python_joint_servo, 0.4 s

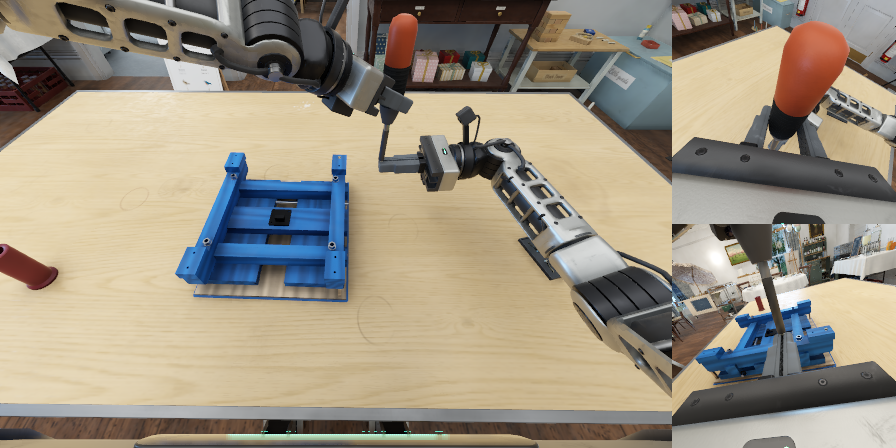R joints 38 28 -29 68 -56 77 -85, 514 -94 133, 1 100 -7, 100 -1 0, 2. L joints 113 22 -116 99 -102 14 35, 517 -90 260, 42 -75 -50, -87 -49 0, 36. Torso joints 353. Base. Head 0 52. Camera 115 0 459, 61 0 -79, 0 -100 0
right.servo_j([0.662, 0.490, -0.514, 1.180, -0.979, 1.341, -1.489])
right.gripper.move(0.002)
left.servo_j([1.977, 0.387, -2.017, 1.734, -1.783, 0.245, 0.616])
left.gripper.move(0.036)
torso.move(0.353)
base.move(0.000, 0.000, 0.000)
head.move(0.001, 0.909)

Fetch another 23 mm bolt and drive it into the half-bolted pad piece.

right.servo_j([0.661, 0.489, -0.513, 1.183, -0.975, 1.341, -1.489])
right.gripper.move(0.000)
left.servo_j([1.953, 0.395, -2.001, 1.740, -1.844, 0.252, 0.655])
left.gripper.move(0.026)
